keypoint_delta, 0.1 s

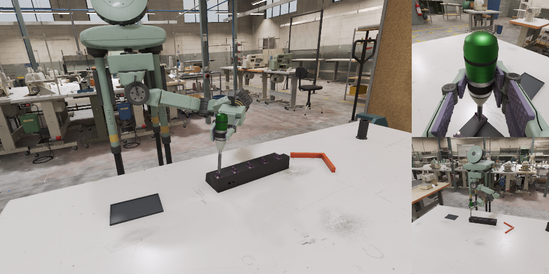R 34 236 675, -38 24 -89, -93 -7 37, 37. Base. Camera 429, -2 34 94, 100 6 0

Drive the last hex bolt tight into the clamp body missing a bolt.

R500503500485499506515501494 B500500500
